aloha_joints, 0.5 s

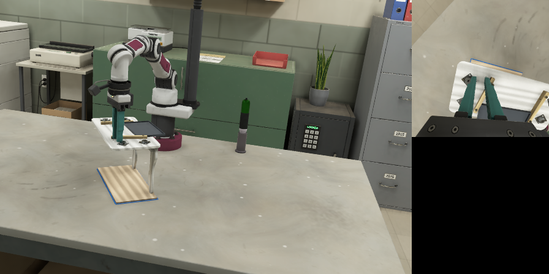R joints 0 53 42 -32 103 -167, 538 3 207, -1 -1 -100, -70 -72 1, 19. Camera 1778 473 669, -94 -15 -32, -19 98 9
[-0.006, 0.929, 0.734, -0.561, 1.795, -2.923, 0.23]

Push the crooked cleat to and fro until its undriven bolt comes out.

[-0.009, 0.932, 0.730, -0.559, 1.786, -2.932, 0.35]
